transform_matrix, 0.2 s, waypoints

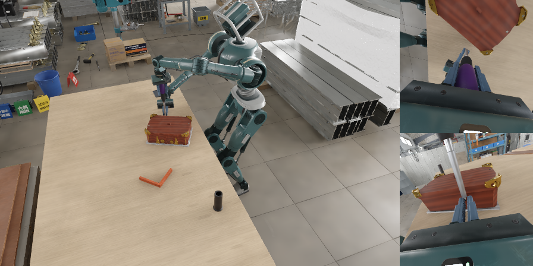R 508 -50 75, 26 96 -13, 96 -27 0, 7. L 510 -40 244, 0 0 -100, 100 0 0, 34. Base. Camera 767 1464 1185, -24 -72 -65, -95 33 -2
right matrix: 0.037 0.964 0.264 0.508 0.126 -0.266 0.956 -0.050 0.991 -0.002 -0.131 0.075; gripper: 0.007
left matrix: -0.002 1.000 -0.001 0.510 1.000 0.002 -0.002 -0.040 -0.002 -0.001 -1.000 0.244; gripper: 0.034
base: 0.000 0.000 0.000

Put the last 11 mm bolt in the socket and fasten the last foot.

right matrix: 0.037 0.964 0.264 0.508 0.124 -0.266 0.956 -0.049 0.992 -0.003 -0.129 0.075; gripper: 0.010
left matrix: -0.001 1.000 0.002 0.509 1.000 0.001 -0.003 -0.040 -0.003 0.002 -1.000 0.245; gripper: 0.000
